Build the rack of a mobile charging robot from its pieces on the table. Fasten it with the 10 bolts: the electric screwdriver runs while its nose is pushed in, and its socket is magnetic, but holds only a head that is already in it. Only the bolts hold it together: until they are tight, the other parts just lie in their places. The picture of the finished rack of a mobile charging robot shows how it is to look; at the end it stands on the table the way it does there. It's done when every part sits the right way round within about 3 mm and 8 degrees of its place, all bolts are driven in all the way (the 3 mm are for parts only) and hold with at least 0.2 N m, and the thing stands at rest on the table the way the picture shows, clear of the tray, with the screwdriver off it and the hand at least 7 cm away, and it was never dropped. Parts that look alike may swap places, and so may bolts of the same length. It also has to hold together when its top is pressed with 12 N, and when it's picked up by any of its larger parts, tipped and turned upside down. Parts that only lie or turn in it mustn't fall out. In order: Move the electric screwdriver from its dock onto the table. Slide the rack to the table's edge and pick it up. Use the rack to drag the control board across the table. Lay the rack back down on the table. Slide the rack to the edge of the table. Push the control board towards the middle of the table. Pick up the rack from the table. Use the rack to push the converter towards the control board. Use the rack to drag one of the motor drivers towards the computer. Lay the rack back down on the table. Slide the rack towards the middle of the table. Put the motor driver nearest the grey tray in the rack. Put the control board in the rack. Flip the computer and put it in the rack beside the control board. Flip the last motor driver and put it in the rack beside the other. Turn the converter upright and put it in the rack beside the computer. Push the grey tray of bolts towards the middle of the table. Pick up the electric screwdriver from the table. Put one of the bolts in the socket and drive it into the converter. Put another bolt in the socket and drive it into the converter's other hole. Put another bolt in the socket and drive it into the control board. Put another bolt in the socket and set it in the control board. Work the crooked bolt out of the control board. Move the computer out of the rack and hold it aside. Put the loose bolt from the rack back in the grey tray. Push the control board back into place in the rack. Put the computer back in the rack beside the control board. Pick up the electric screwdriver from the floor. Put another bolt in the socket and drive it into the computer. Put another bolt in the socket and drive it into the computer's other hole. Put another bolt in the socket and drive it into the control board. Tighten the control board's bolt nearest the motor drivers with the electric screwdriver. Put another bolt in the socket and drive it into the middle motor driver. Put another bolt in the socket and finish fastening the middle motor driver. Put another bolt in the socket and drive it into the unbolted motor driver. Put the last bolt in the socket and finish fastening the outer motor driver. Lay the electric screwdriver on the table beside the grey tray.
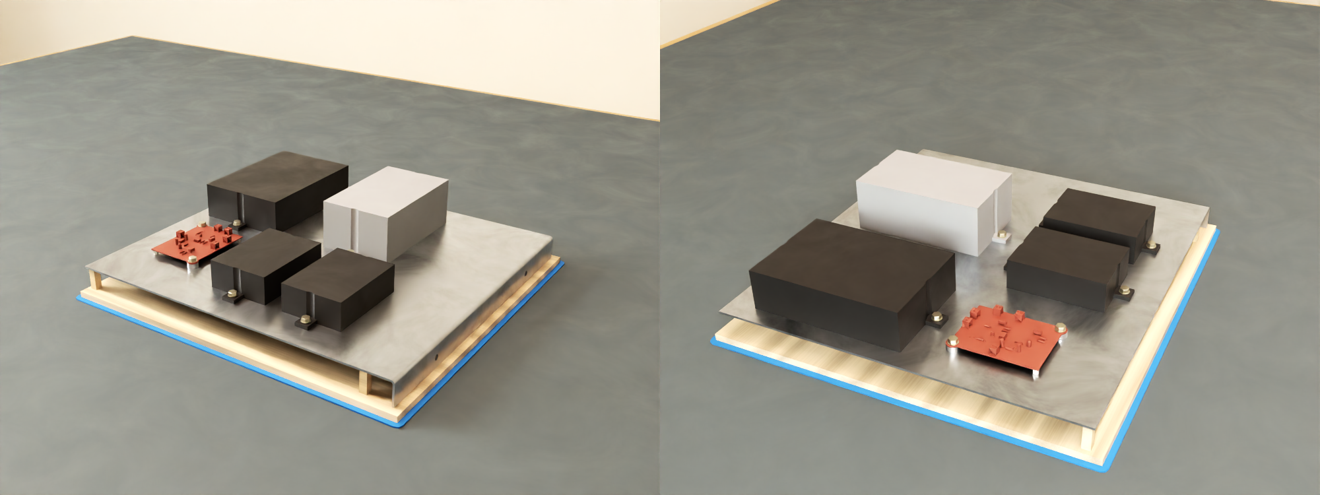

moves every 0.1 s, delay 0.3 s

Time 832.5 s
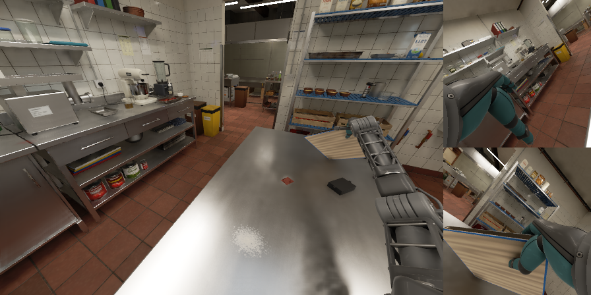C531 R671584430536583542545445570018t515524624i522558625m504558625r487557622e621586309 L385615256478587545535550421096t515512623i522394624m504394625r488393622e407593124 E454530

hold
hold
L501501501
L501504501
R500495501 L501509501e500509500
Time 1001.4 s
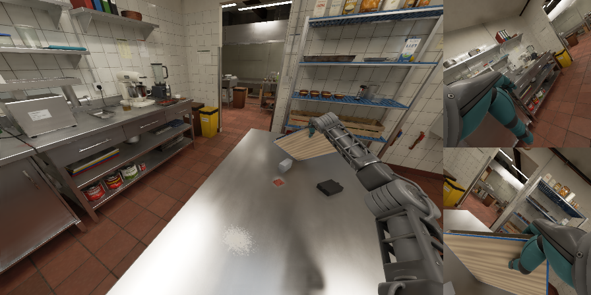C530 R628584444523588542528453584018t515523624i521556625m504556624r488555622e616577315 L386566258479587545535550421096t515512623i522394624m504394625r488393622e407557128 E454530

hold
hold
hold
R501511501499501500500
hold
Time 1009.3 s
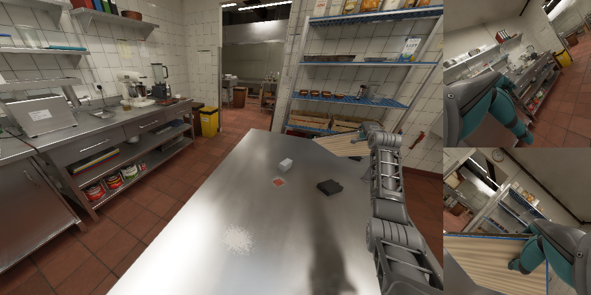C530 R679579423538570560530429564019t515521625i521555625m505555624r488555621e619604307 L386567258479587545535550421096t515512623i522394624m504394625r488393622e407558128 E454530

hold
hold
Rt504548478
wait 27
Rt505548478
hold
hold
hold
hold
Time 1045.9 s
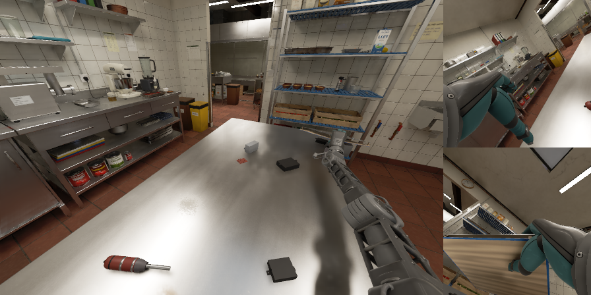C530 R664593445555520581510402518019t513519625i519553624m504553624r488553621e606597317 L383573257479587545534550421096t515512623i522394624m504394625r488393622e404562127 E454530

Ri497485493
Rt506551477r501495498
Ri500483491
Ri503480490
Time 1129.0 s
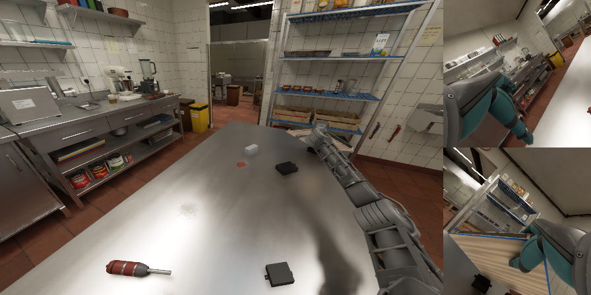C531 R636589443545566560538425554018t516527624i521561626m505559625r488558621e613598313 L385577255478586545535550421096t515512623i522394624m504394625r488393622e409559124 E454530

Rr501491496 L499533500
L500522500
Rt505540482 L499510500
L499504500
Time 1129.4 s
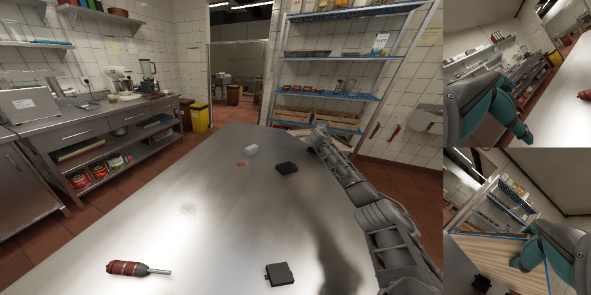C531 R636589443545566560538425554018t516527624i521561626m505559625r488557621e613598313 L385597255478587545535550421096t515512623i522394624m504394625r488393622e408567122 E454530

hold
hold
hold
hold
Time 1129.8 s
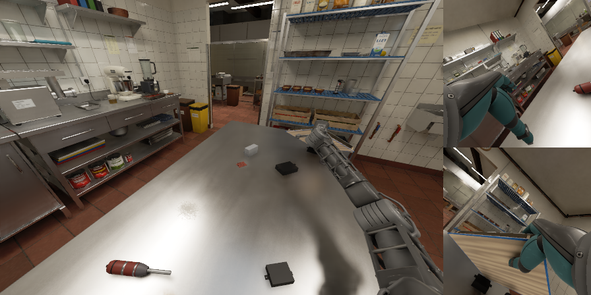C531 R636589443545566560538425554018t516527624i521561626m505559625r488558621e613598313 L385603255478587545535550421096t515512623i522394624m504394625r488393622e407569123 E454530

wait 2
Le499506500
Le499511499
Rt504540482 Le499512499
Le499512499
Le499511500
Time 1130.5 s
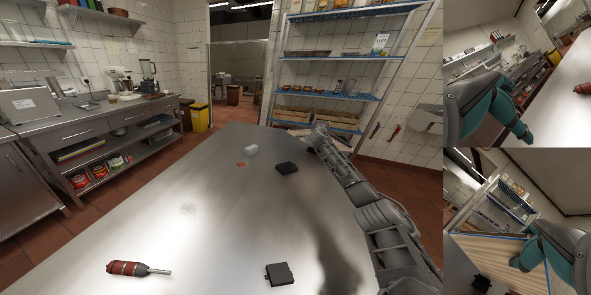C531 R636589443546566560538425554018t516527624i521561626m505559625r488558621e613598313 L385603255478587545535550421096t515512623i522394624m504394625r488393622e407569123 E454530

hold
Le499510500
hold
Le499512500
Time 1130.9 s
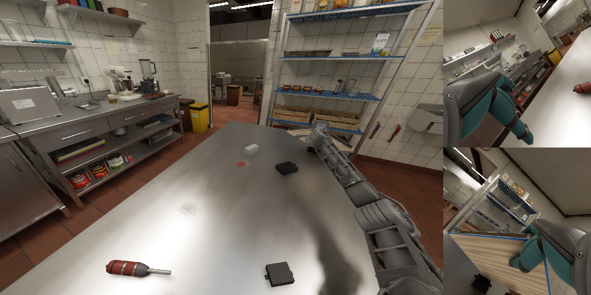C530 R638585447545566560538425554018t516527624i521561626m505559625r488558621e616595317 L388600258478587545536550421096t515512623i522394624m504394625r488393622e409570126 E454530

hold
Le499512501
Re499487502 Le499511501
Le499512501
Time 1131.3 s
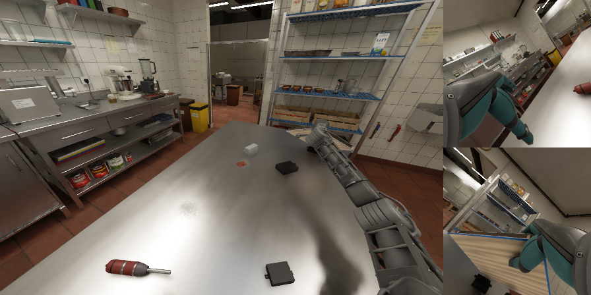C530 R638584447545566560538425554018t516527624i521561626m505559625r488558621e616594317 L388599258478587545535550421096t515512623i522394624m504394625r488393622e409573126 E454530

Re499486502 Le500510501
Le500511501
Re498487501 Le500511501
Re497487501 Le500512502
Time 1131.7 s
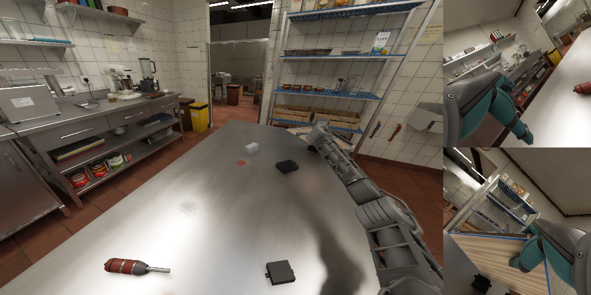C530 R637584443546566560538425554018t516527624i521561626m505559625r488558621e614595313 L386599255478587545535550421096t515512623i522394624m504394625r488393622e407578123 E454530

Re497486501
Re496487501
Re496487501
Re496488501
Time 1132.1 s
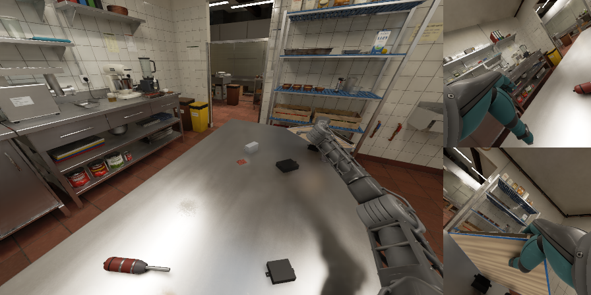C530 R637582443546566559538425554018t516527624i521561626m505559625r488558621e615593313 L386597255478587545535550421096t515512623i522394624m504394625r488393622e406581123 E454530

Re496488501
Re496487501
Re496487501
Re496487501
Re496487501
hold
L500498500
R499500499 L500496500
L500493500e500493500
L499490500e500488500
L499487500e500485500
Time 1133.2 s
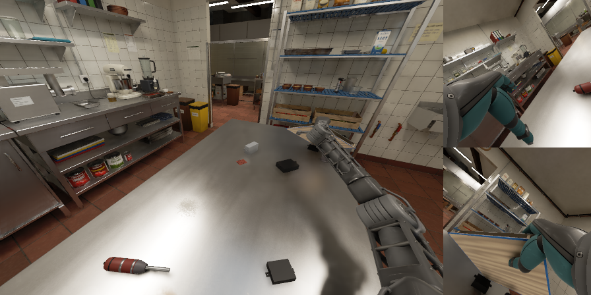C530 R637583443545566560538425554018t516527624i521561626m505559625r488558621e615593313 L386597255478587545535550421096t515512623i522394624m504394625r488393622e406581123 E454530

Re499485501 L499486500e500486500
Re499483500 L499484500e500484500
Re498481500 L499481500e500482500
R500500499e498477499 L499479500e500479500
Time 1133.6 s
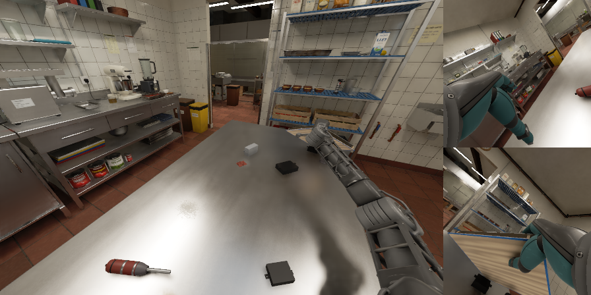C530 R638583447545566560538425554018t516527624i521561626m505559625r488558621e616593317 L388593258478587545535550421096t515512623i522394624m504394625r488393622e409578127 E454530

Re497473498 L500478500e500478500
Re495469497 L500477500e499477500
Re494466496 L499476500e499477500
Re493460495 L499476500e498476500
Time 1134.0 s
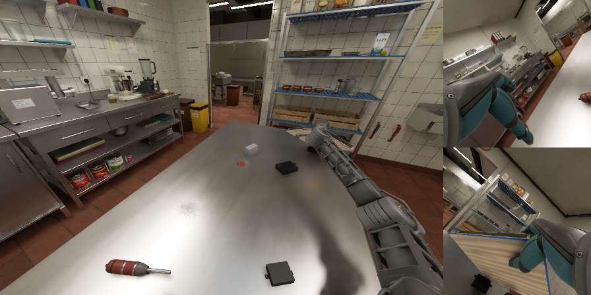C530 R638584447545566560538425554018t516527624i521561626m505559625r488558621e617592317 L388586258478587545535550421096t515512623i522394624m504394625r488393622e409571127 E454530

Re492455494 L500476500e496476500
Re491450494 L500477500e495476499
Re491444493 L500478500e493476499
Re490440492 L499479500e491477499
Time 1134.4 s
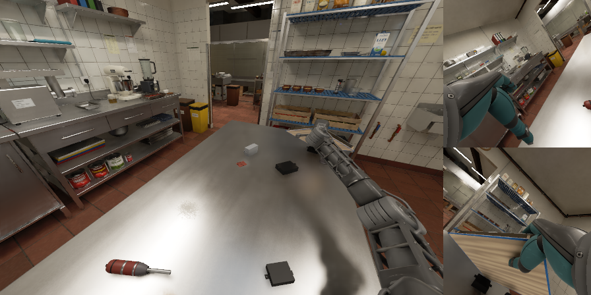C530 R638584447545566560538425554018t516527624i521561626m505559625r488558621e617592316 L388577258478587545535550421096t515512623i522394624m504394625r488393622e410562127 E454530

Re489435492 L499481500e489478498
Re488431491 L499483499e487479498
Re487428491 L500485499e486480497
R500499499e486425491 L500488500e484481497
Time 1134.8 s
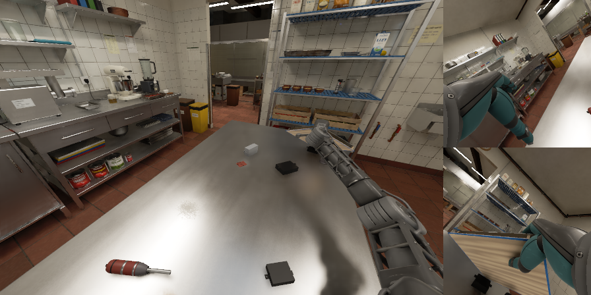C530 R638584447545566560538425554018t516527624i521561626m505559625r488558621e617592316 L388568258478587545536550421096t515512623i522394624m504394625r488393622e412554128 E454530

Re486423491 L500491500e482483497
Re486422491 L500494500e481485496
Re485421491 L499496499e480487496
Re485421491 Le479489495
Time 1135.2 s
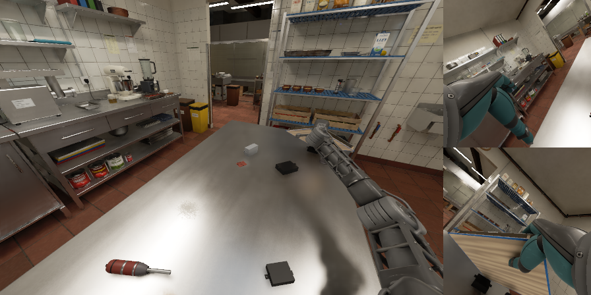C530 R638584447545566560538425554018t516527624i521561626m505559625r488558621e617592316 L388562258478587545536550421096t515512623i522394624m504394625r488393622e413549128 E454530

Re485421491 Le479490495
Re485421491 Le479490496
Re485421491 Le479490496
Re485421491 Le479490496
Re485421491 Le479490496
Re485421491 Le479490496
Ri498467482e485421491 Le479490496
L500504500
L500513500e497511498
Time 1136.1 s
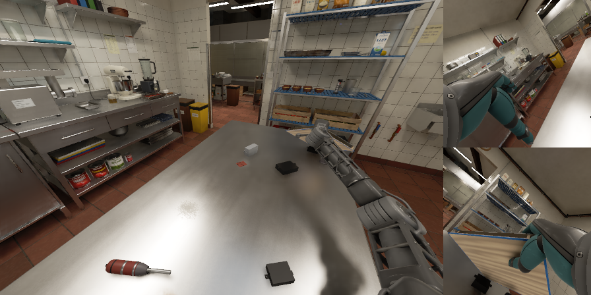C530 R638584447545566560538425554018t516527624i521561626m505559625r488558621e617592316 L388561258478587545536550421096t515512623i522394624m504394625r488393622e414548128 E454530

L501526500e494520498
L500537500
L499545500
L499550500
L499551500e495523498
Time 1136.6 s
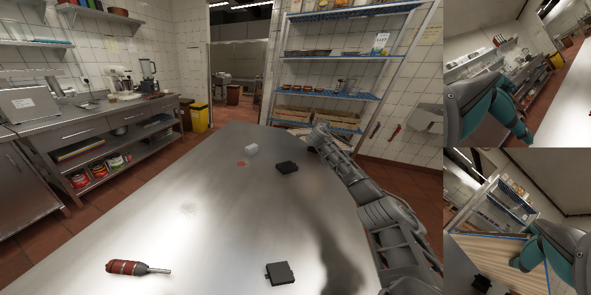C530 R638583447545566560538425554018t516527624i521561626m505559625r488558621e617592316 L388566258478587545535550421096t515512623i522394624m504394625r488393622e413551128 E454530

L499548500
L499541501
L499530500
L499518500
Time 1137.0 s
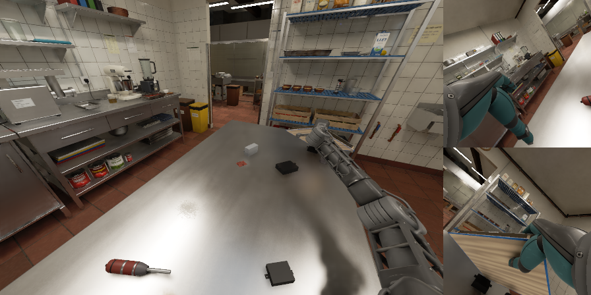C530 R638583447545566560538425554018t516527624i521561626m505559625r488557621e617592316 L388586258478587545535550421096t515512623i522394624m504394625r488393622e411560126 E454530

hold
L500502500
hold
hold
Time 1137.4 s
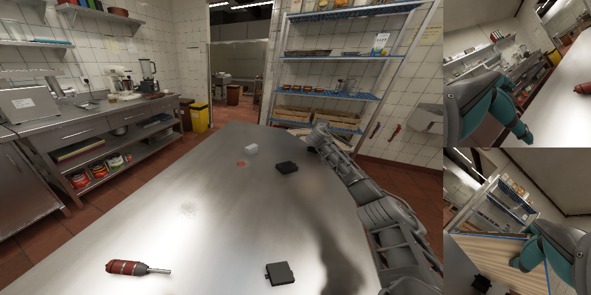C530 R638584447545566560538425554018t516527624i521561626m505559625r488558621e617592316 L387599258478586545535550421096t515512623i522394624m504394625r488393622e410565126 E454530

L499499500
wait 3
Le499509500
Le498513500
Le499513500
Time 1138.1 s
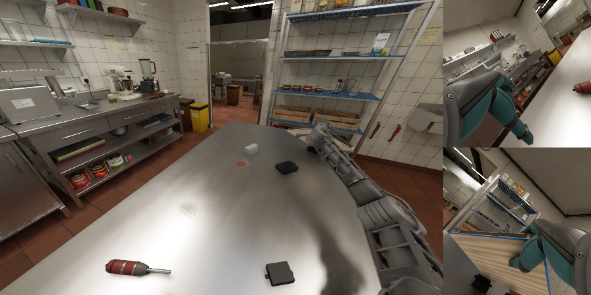C530 R638584447545566560538425554018t516527624i521561626m505559625r488557621e617592316 L387599258478587545535550421096t515512623i522394624m504394625r488393622e410565126 E454530

Le499510500
L499500500e499512500
hold
Le499510500
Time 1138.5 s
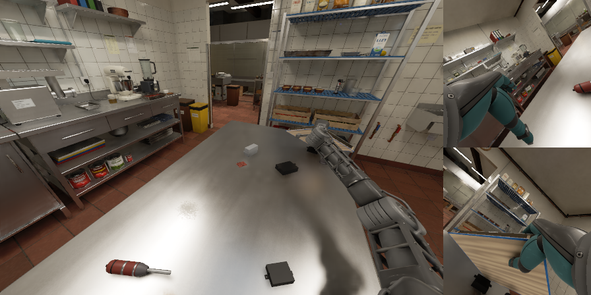C530 R638584447545566560538425554018t516527624i521561626m505559625r488557621e617592316 L388600258478587545535550421096t515512623i522394624m504394625r488393622e409569126 E454530

Le499512500
Rm499483491
Le499510501
Rm501485492
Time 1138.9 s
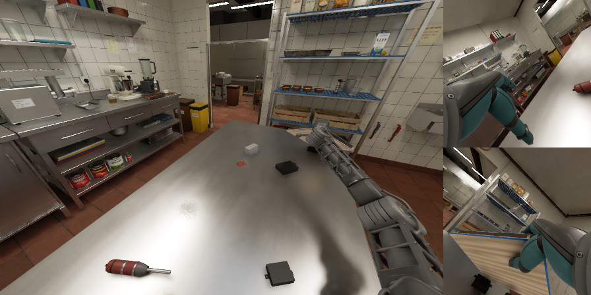C530 R638584447545566560538425554018t516527624i521561626m505559625r488557621e617592316 L387599258478586545535550421096t515512623i522394624m504394625r488393622e409573126 E454530

Rm504489495r501491496 Le500512501
Rt503540482i499466482m504488495e499486501 Le500512501
Rm502486493e499485501 Le500514502
Rm501485493e498483500 Le500510502
